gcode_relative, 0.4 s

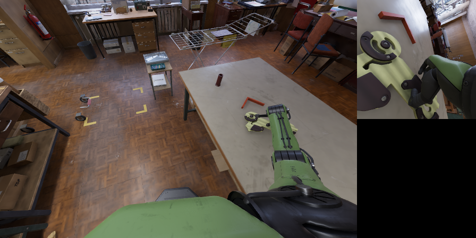R 495 -650 815, -28 -40 -87, 82 -57 0, 30, tips 16 15 107, 16 77 108, 6 43 74, -10 40 66. Base. Head -5 54. Camera 123 -7 1448, 59 -5 -81, -9 -100 0

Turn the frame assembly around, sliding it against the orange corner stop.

G91 G1 X0.0 Y0.1 Z1.3 A0.1 B0.2 C-0.2 S28.4
